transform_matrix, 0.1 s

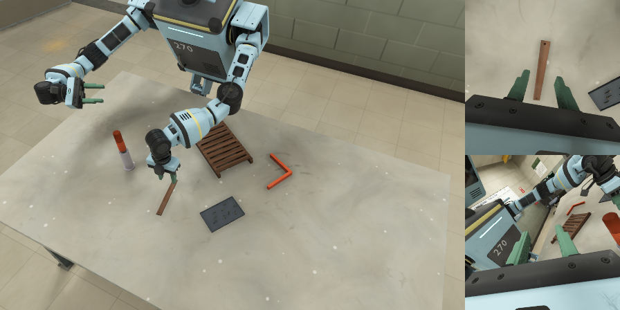R 546 -158 305, -42 91 -1, 78 36 -50, 46. L 652 178 85, -1 0 -100, -10 99 0, 46. Base. Camera 1222 734 1118, -58 -28 -76, -44 90 0
right matrix: 0.454 0.784 -0.424 0.546 0.218 0.363 0.906 -0.158 0.864 -0.503 -0.006 0.305; gripper: 0.046
left matrix: -0.995 -0.104 -0.007 0.652 -0.104 0.995 -0.001 0.178 0.007 -0.001 -1.000 0.085; gripper: 0.046
base: 0.000 0.000 0.000

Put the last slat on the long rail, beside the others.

right matrix: 0.453 0.784 -0.424 0.546 0.218 0.364 0.906 -0.158 0.864 -0.503 -0.006 0.305
left matrix: -0.988 -0.156 0.001 0.669 -0.156 0.988 0.002 0.177 -0.001 0.002 -1.000 0.084
